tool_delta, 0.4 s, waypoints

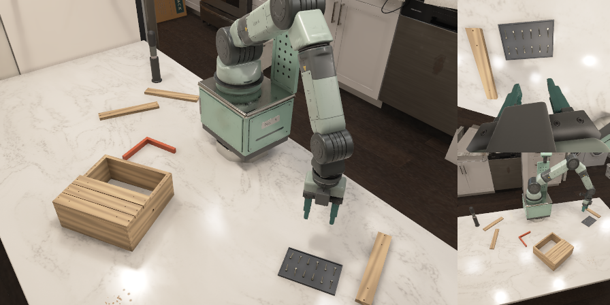R 232 789 735, 1 100 -1, -96 1 29, 54. Camera 913, 0 62 78, 100 0 0

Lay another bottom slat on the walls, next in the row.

R524358577499499521498
